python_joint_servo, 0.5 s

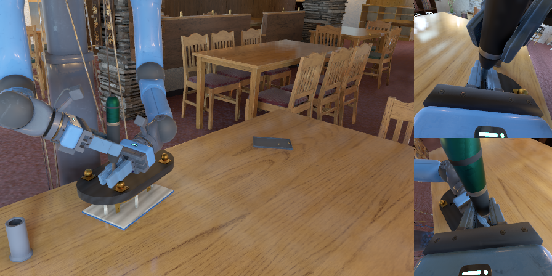R joints 11 11 94 61 -100 102, 525 -104 216, 13 85 -50, 99 -15 1, 30. L joints -22 8 75 74 -45 97, 533 -126 140, 38 -89 -27, -92 -40 2, 14. Torso joints 724. Base. Camera 1291 -403 573, -74 55 -38, 58 81 3
right.servo_j([0.191, 0.200, 1.637, 1.073, -1.738, 1.775])
right.gripper.move(0.030)
left.servo_j([-0.377, 0.138, 1.315, 1.292, -0.793, 1.694])
left.gripper.move(0.014)
torso.move(0.724)
base.move(0.000, 0.000, 0.000)

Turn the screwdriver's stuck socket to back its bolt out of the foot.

right.servo_j([0.205, 0.217, 1.600, 1.098, -1.754, 1.769])
right.gripper.move(0.000)
left.servo_j([-0.399, 0.116, 1.358, 1.217, -0.729, 1.788])
left.gripper.move(0.000)
